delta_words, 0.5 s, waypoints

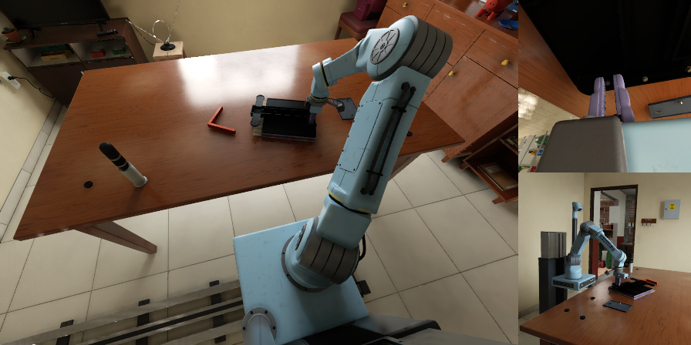R 221 565 622, 0 100 -3, 14 3 99, 12. Base. Camera 628, 0 84 54, 100 0 0

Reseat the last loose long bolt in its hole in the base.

R down 1 away 1 tipaway 0 close 12 B500499500
